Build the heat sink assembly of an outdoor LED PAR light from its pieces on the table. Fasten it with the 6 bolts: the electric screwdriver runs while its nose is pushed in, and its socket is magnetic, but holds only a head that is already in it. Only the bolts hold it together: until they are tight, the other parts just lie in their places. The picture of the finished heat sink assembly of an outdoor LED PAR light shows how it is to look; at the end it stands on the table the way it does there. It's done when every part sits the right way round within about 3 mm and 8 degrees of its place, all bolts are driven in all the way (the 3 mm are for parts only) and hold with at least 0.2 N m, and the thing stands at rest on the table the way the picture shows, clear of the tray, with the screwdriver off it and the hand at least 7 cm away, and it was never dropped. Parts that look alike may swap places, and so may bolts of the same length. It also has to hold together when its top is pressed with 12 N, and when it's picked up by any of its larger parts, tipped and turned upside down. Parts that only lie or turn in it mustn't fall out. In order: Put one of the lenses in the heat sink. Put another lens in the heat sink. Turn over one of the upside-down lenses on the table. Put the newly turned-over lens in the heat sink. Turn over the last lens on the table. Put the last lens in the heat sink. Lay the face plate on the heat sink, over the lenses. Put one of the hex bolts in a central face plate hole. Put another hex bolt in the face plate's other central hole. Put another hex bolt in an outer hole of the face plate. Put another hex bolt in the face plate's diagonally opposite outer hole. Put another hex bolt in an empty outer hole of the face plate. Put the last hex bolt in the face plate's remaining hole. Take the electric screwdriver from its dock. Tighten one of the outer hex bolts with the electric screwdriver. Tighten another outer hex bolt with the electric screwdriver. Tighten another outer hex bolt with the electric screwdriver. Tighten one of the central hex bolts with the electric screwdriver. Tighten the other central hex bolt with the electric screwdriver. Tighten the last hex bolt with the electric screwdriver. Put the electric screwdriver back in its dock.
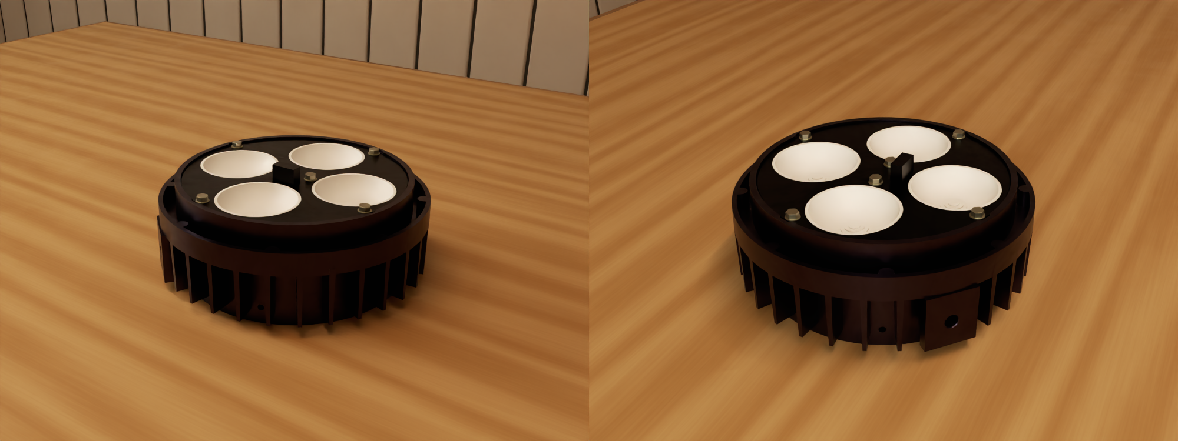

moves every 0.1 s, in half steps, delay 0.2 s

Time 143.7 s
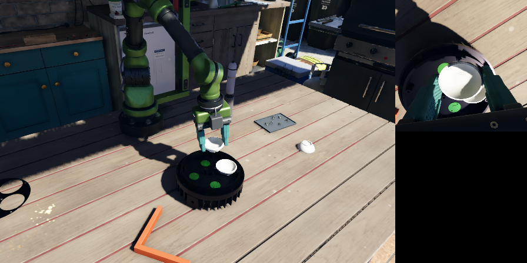C534 R516624412514599504595486528059e459524453

R491518496
R498512499
hold
hold
hold
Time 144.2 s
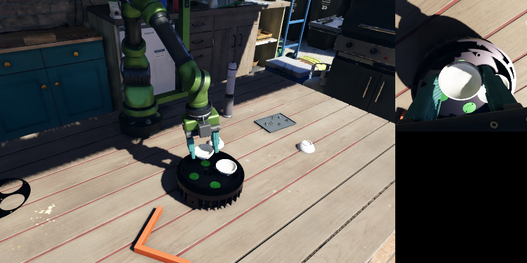C534 R512628410514599504595486527059e459525451

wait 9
R501504498
R499508497
R498510499
R500512500
R502512501e496504488
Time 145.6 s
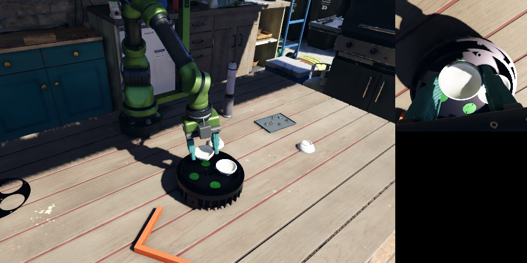C534 R512630410514599504595486527059e459525450

R500512500
R500512500498500499500
R502510501
R500508500
R500508500
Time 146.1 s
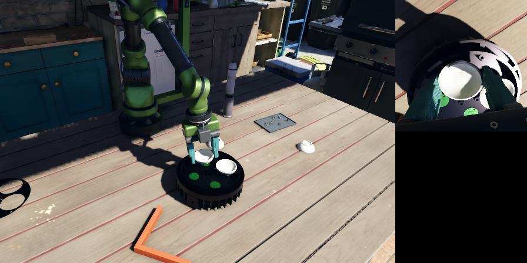C534 R512633410514599503595485527059e459526448

R500508500
R500506500
R500506500
R500506500
R500506500
